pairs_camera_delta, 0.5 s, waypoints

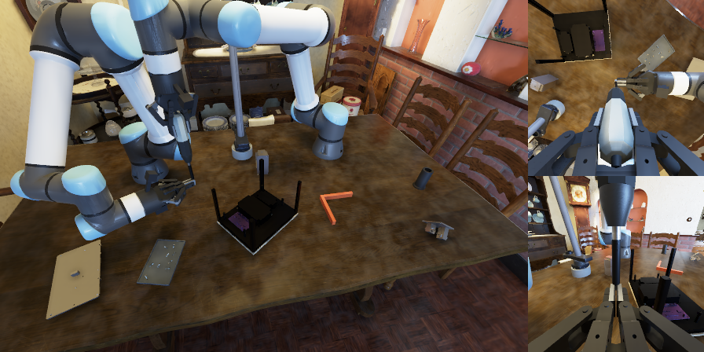R -250 27 773, 75 -38 55, 66 49 -56, 2. L -233 -137 651, -1 75 66, -75 43 -51, 32. Camera 1446, 0 -76 -66

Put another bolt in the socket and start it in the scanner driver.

R: rotation rx=+0.0 ry=+0.0 rz=-0.1 grip=+11 | L: position x=+0 y=-1 z=+0 rotation rx=-0.1 ry=+0.0 rz=+0.0 grip=-10
